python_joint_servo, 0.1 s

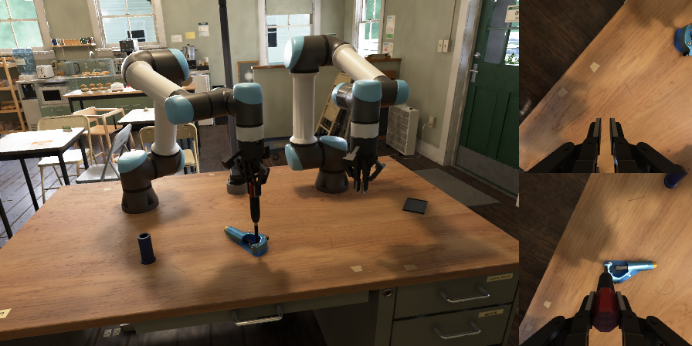R joints 31 19 84 103 90 91, 519 17 239, 1 0 -100, -87 -50 -1, 27. L joints -5 1 106 107 90 -52, 554 334 231, 1 0 -100, -72 -69 -1, 12. Camera 1472 -83 659, -92 12 -37, 14 99 -4
right.servo_j([0.548, 0.328, 1.466, 1.795, 1.571, 1.594])
right.gripper.move(0.027)
left.servo_j([-0.096, 0.019, 1.854, 1.873, 1.570, -0.905])
left.gripper.move(0.012)

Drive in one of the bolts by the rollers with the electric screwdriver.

right.servo_j([0.545, 0.325, 1.468, 1.793, 1.570, 1.591])
right.gripper.move(0.000)
